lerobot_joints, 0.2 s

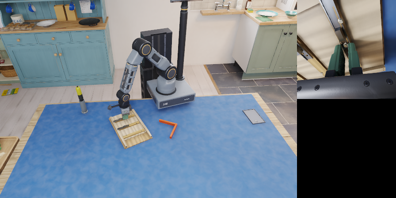R joints 71 34 122 -1 23 21, 178 -355 37, -1 -2 -100, -100 1 1, 11. Torso joints 475. Base. Camera 1340 -518 1085, -76 22 -61, 30 95 -3
{"j1.pos": 71.3, "j2.pos": 33.9, "j3.pos": 122.3, "j4.pos": -0.8, "j5.pos": 22.8, "j6.pos": 20.8, "grip.pos": 12, "t1.pos": 475.2, "forward.pos": 0.0, "left.pos": 0.0, "turn_left.pos": 0.0}

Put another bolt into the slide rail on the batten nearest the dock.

{"j1.pos": 71.6, "j2.pos": 32.9, "j3.pos": 121.2, "j4.pos": 0.9, "j5.pos": 27.0, "j6.pos": 18.9, "grip.pos": 38, "t1.pos": 475.2, "forward.pos": 0.0, "left.pos": 0.0, "turn_left.pos": 0.0}
